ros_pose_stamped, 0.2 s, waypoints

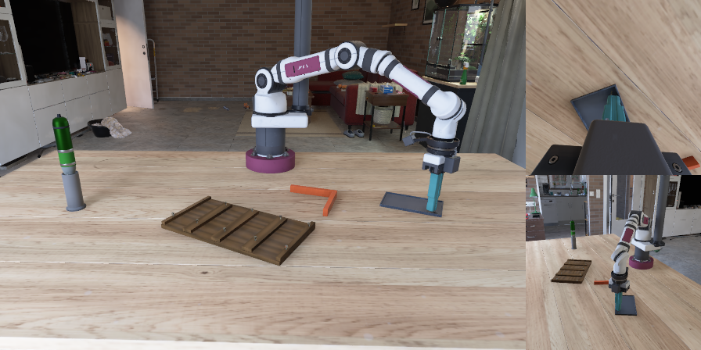R 370 408 22, 0 0 -100, 63 -77 0, 0. Camera 1231 17 410, -94 -3 -34, -3 100 0
pose: {position: {x: 0.3698, y: 0.4079, z: 0.0223}, orientation: {x: -0.942, y: -0.336, z: 0.001, w: 0.001}}
gripper: {position: 0.0000}

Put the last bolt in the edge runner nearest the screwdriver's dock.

pose: {position: {x: 0.3623, y: 0.4156, z: 0.0209}, orientation: {x: -0.943, y: -0.332, z: 0.000, w: 0.001}}
